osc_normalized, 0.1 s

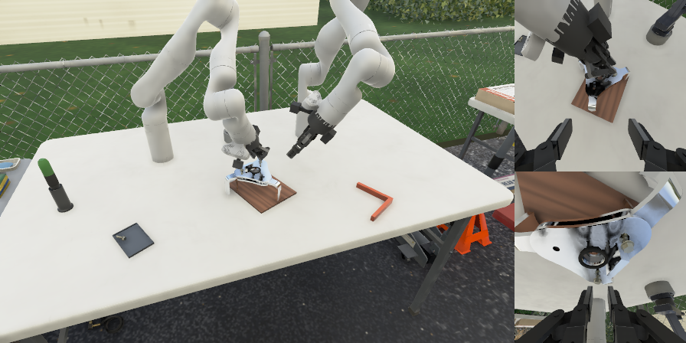R 363 -7 131, -43 40 -81, -71 -70 3, 21. L 488 85 214, -38 -39 -84, -71 70 0, 76. Camera 1204 -267 679, -78 24 -58, 30 95 0

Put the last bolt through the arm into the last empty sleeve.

[0.025, -0.076, 0.024, -0.064, 0.024, -0.041, 0.29, 0.000, 0.000, 0.000, 0.000, 0.000, 0.000, -0.77]
